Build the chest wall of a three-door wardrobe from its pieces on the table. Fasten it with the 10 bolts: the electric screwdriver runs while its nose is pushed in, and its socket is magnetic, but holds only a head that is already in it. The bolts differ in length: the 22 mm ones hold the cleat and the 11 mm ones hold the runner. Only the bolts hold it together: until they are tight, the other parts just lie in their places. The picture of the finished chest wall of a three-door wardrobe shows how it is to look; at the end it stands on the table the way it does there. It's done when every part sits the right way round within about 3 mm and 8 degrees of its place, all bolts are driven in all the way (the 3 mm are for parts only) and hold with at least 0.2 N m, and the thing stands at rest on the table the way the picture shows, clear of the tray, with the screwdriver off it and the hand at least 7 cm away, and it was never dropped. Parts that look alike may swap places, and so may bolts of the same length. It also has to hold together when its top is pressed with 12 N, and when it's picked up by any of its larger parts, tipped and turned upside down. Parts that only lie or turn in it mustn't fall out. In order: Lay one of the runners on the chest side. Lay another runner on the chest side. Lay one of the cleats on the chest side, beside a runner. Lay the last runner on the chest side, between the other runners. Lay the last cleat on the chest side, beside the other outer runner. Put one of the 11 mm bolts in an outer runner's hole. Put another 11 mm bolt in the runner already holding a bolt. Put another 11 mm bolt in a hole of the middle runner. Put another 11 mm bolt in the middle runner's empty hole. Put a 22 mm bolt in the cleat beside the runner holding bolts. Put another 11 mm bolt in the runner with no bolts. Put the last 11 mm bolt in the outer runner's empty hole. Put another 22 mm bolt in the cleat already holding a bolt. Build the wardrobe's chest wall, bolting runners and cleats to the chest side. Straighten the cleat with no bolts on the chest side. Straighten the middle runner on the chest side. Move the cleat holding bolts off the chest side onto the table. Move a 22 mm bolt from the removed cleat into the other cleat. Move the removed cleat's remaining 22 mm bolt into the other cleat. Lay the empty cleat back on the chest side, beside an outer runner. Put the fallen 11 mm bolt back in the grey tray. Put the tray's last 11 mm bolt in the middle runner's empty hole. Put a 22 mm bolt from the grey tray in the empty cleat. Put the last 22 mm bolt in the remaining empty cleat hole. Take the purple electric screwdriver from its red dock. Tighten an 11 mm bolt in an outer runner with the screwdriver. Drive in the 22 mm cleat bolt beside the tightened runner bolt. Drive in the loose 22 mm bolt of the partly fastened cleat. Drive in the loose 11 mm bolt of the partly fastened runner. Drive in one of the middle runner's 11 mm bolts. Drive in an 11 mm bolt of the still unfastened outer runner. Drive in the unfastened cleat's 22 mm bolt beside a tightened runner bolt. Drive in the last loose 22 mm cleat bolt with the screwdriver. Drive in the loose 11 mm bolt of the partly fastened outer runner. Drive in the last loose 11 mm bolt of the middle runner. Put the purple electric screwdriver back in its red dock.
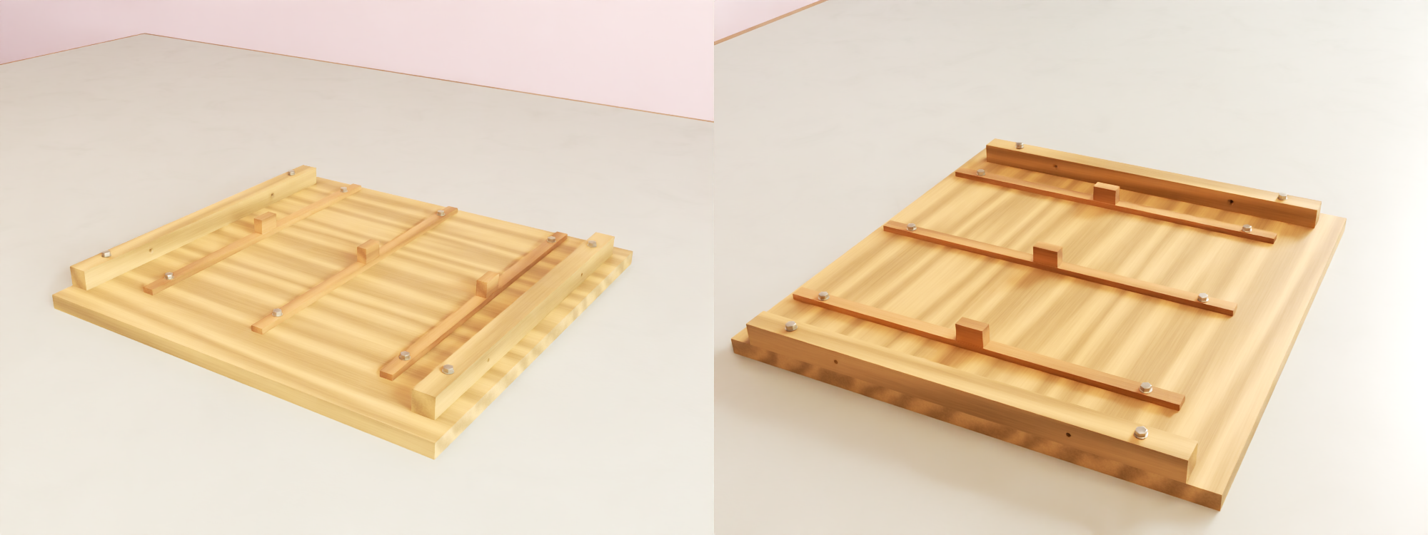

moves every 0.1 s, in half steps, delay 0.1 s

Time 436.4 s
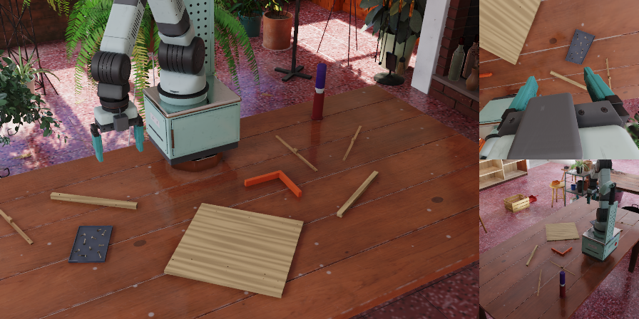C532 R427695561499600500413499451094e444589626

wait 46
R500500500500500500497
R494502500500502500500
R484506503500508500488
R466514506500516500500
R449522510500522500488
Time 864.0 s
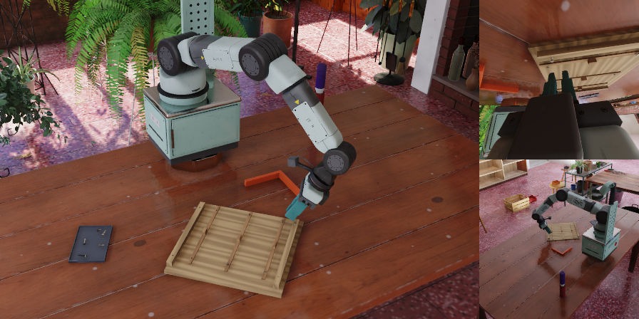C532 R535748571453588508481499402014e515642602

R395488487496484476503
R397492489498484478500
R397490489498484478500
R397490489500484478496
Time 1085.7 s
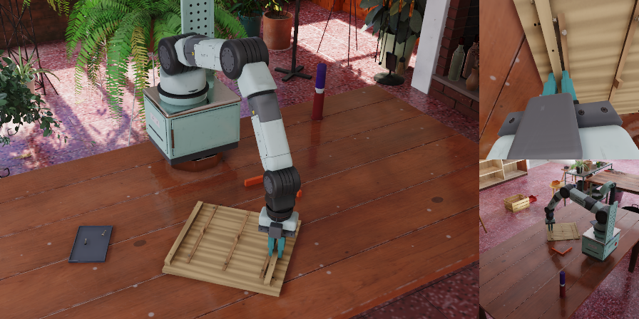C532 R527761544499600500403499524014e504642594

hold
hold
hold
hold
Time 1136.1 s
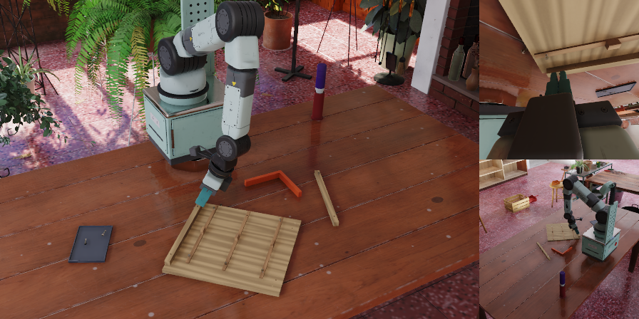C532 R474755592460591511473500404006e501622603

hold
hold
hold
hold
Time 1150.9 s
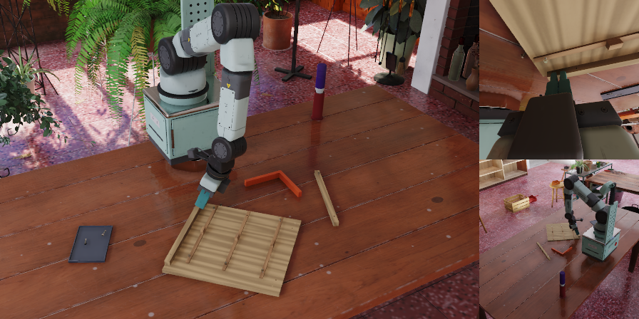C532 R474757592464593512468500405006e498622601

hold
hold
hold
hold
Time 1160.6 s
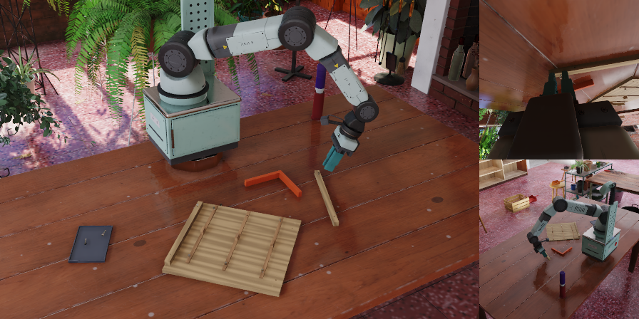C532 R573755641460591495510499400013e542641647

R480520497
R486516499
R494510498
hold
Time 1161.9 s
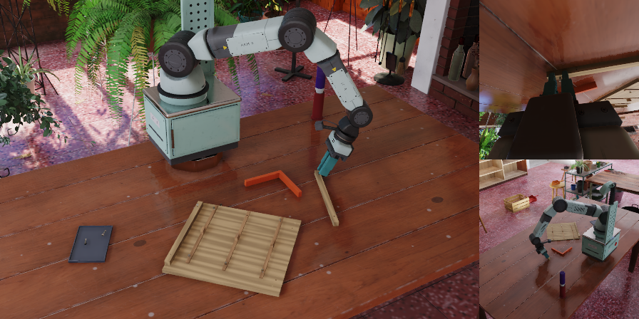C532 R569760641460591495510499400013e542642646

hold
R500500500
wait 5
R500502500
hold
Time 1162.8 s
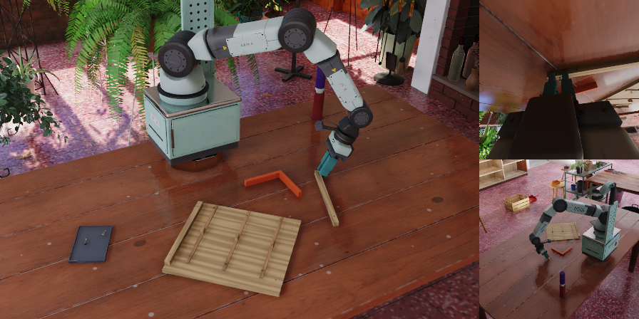C532 R569760641460591496509500400013e542642646

R500502500
R500502500
hold
R500502500
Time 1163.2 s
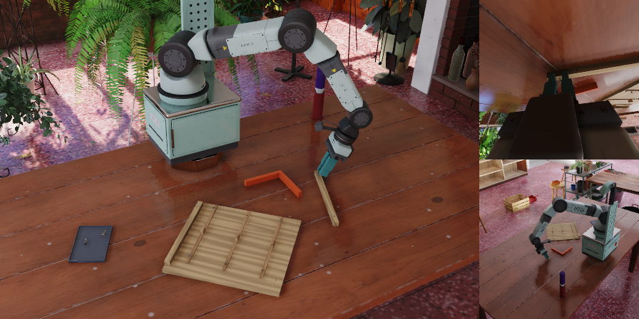C532 R569760641460591496509500400013e542642646

R500504500
hold
R500502500
R500502500
hold
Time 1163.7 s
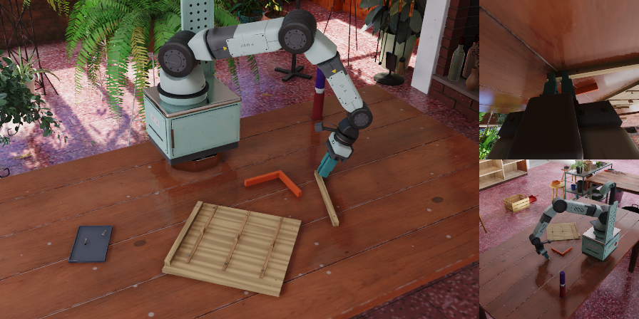C532 R569761641460591496509500400013e542643646

R500504500
hold
hold
R500502500
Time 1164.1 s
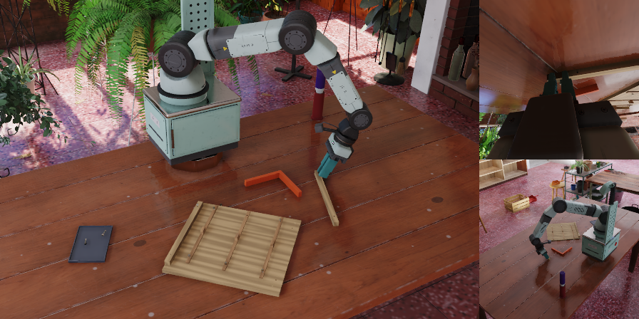C532 R569761641460591496509500400013e542643646

hold
R500504500
hold
hold
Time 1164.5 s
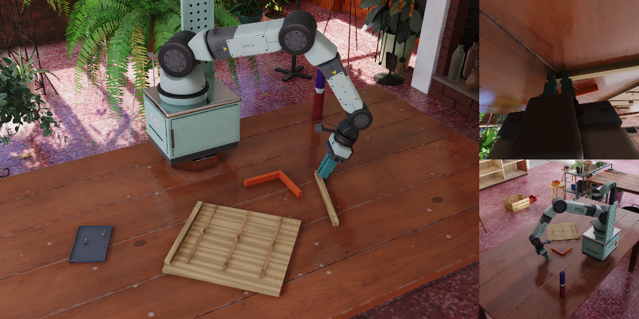C532 R569762641460591496509500400013e542644646

R498502500
hold
hold
hold
hold
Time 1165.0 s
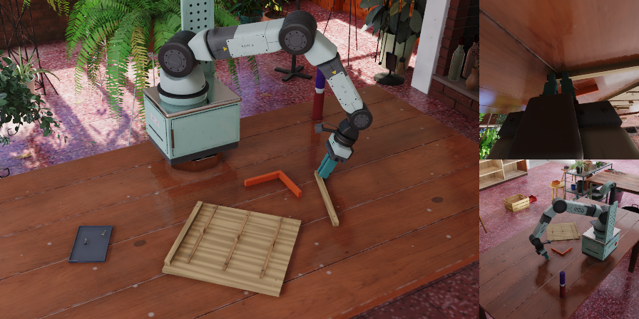C532 R569762641459591496509500400013e542644646

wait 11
R500500500500500500487
hold
hold
hold
hold
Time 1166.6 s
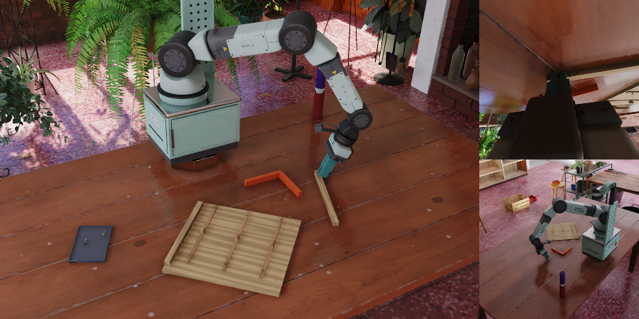C532 R569762641459591496509500400006e542644646

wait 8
R500498500
R498496500
R500494500
R500492500
R500490500
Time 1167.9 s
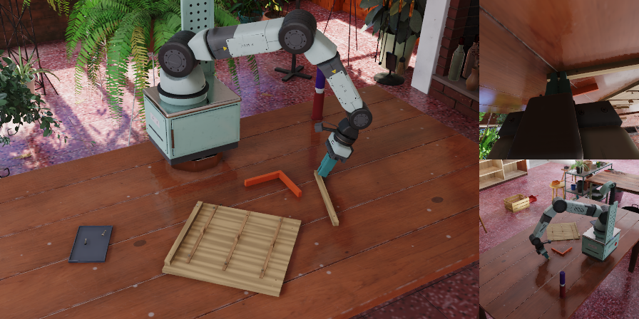C532 R569761641459591496509500400006e542643646

R498490500
R500488500
R502488500
R500486500
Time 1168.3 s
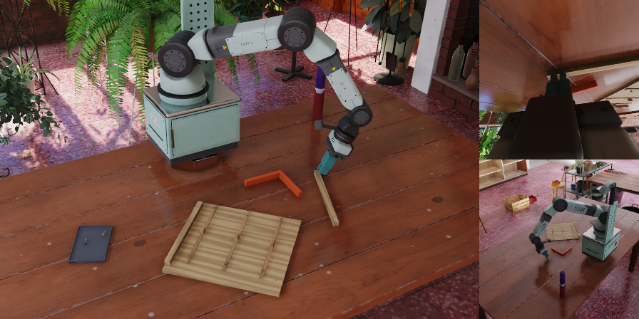C532 R569758641460591496509500400006e542641646

R500486500
R500486502
R502488502
hold
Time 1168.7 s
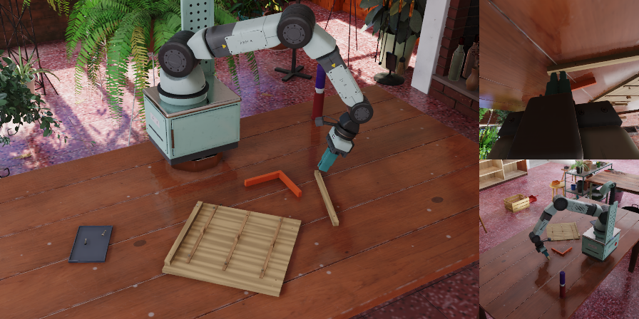C532 R569756641460591496509500400006e541639646

hold
hold
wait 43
R500494498
R500484498
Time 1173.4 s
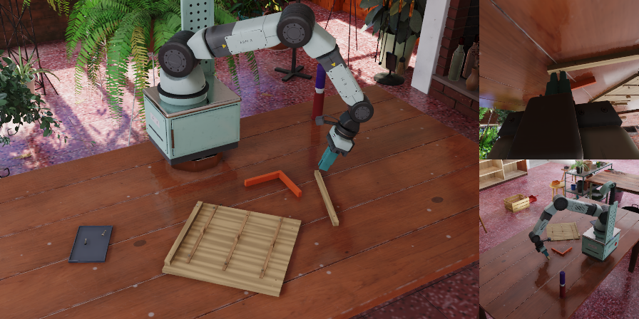C532 R569755641459591496509500400006e541639646

R491470493
R474458476500502500500
R453454455500504500500
R434464438500506500500
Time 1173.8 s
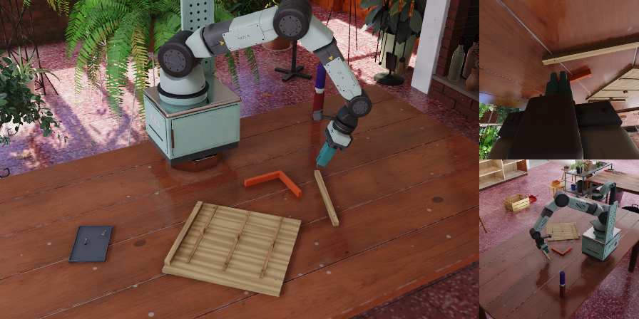C532 R566748638460592496508500400006e538633645

R421476425500508500500
R418486422500510500500
R418488420500508500500
R418488418498508502500
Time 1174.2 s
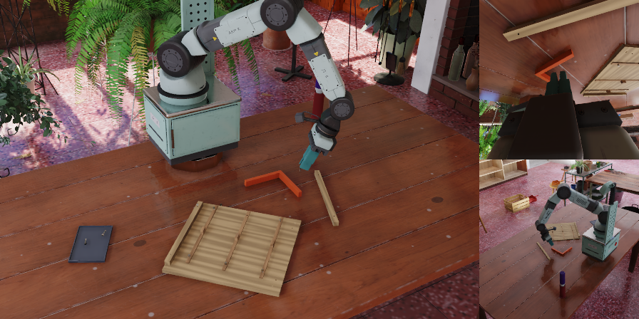C532 R550744623460592499502500400006e530623636

R420490417500508502500
R422494417500508500500
R422496417500508500500
R422498419498510500500
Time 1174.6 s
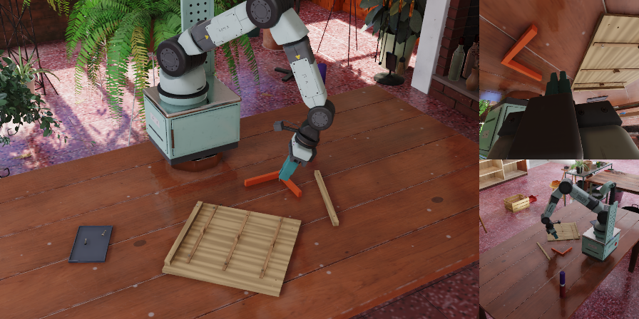C532 R533742606460592501497500400006e521618626

R420502419498510502500
R424502419500508500500
R426502419500508500500
R422504421500508500500
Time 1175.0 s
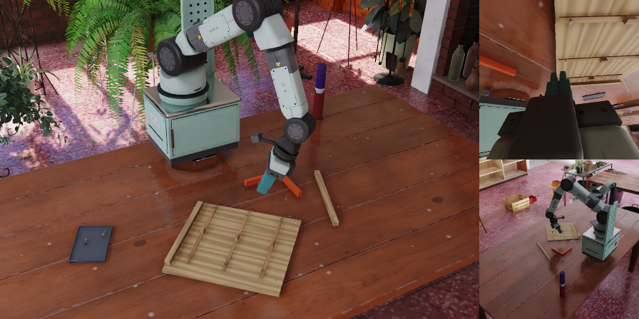C532 R516742588460591504490500401006e512618616

R418506422500508500500
R418504422498508500500
R418504422498508500500
R416510424500508500500
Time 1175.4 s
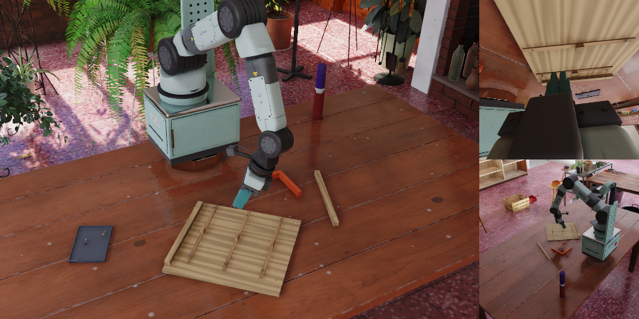C532 R499743572460591506484499401006e502619606

R416514424500508500500
R416514422500506500500
R421512425498506500500
R417512426498508502500
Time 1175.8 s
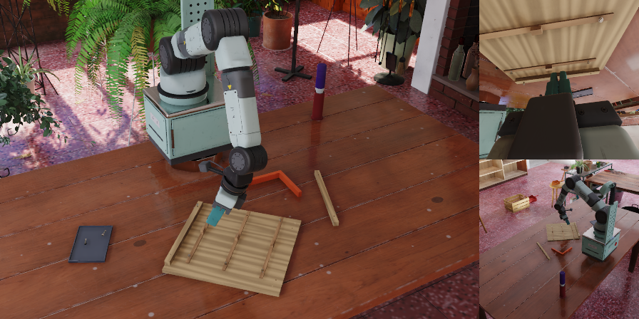C532 R482745556460591509479500402006e492624596

R417518428498508502500
R427526437500506500500
R444530450
R468528470498502500500
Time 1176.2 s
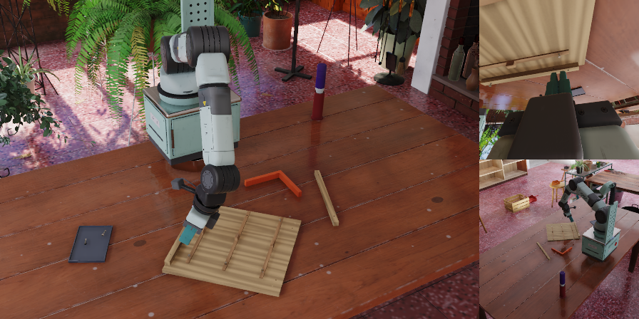C532 R466750542460591511474500404006e481632588

R485520487
hold
R500502498
hold
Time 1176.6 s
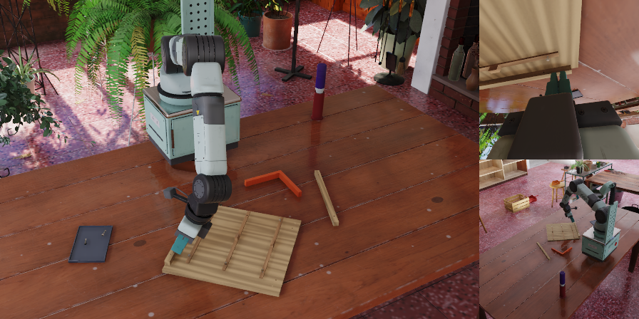C532 R462753539460591510473499404006e479637585

hold
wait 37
R496502502
R492502503502500500500
R488504503
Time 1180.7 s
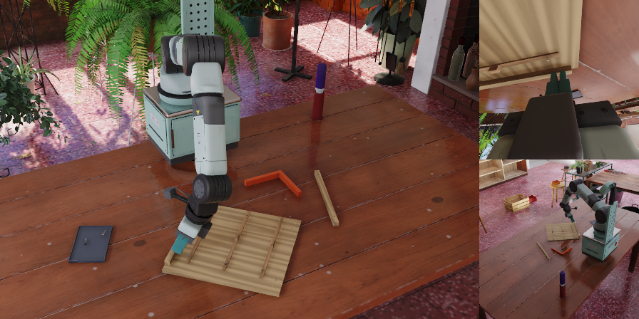C532 R462754539460591510473499404006e479637585

R490506501
R492506503
hold
hold
